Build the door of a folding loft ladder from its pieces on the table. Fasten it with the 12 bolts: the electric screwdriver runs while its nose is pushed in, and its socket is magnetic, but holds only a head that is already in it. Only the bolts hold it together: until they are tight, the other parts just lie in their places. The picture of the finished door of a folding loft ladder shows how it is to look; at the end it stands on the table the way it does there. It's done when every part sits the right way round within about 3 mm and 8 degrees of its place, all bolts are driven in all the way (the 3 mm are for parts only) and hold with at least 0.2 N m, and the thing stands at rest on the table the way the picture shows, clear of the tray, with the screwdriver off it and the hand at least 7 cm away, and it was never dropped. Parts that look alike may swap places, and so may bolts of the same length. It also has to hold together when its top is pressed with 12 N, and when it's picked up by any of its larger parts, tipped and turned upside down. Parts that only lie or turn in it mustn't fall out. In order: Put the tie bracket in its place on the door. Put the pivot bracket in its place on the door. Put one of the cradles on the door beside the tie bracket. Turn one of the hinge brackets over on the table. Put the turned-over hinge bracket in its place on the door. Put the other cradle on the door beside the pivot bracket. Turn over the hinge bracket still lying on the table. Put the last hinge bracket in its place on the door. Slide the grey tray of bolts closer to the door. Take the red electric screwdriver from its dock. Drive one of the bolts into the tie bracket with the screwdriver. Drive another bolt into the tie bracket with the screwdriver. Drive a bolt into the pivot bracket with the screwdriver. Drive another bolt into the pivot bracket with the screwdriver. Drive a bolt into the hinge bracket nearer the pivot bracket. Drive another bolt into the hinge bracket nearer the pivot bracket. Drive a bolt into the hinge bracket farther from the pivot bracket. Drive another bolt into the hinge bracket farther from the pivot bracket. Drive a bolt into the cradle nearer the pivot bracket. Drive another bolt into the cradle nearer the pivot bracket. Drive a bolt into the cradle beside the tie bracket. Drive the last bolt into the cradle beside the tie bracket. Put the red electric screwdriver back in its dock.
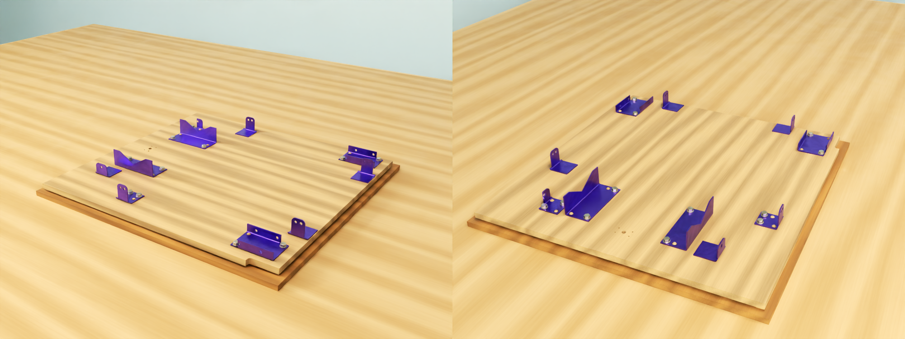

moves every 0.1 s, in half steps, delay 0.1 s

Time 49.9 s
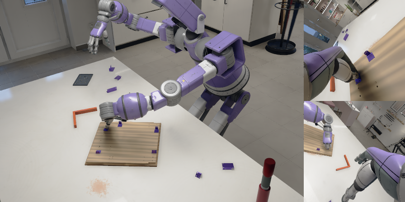C533 R420670641500600500446501416096t515488623i521606624m504606625r487607622e461662717 L428741561471595512500512401000t515459624i516447626m506456566r490458559e508687545

L506502499
L504502501
L503502503
L499502504
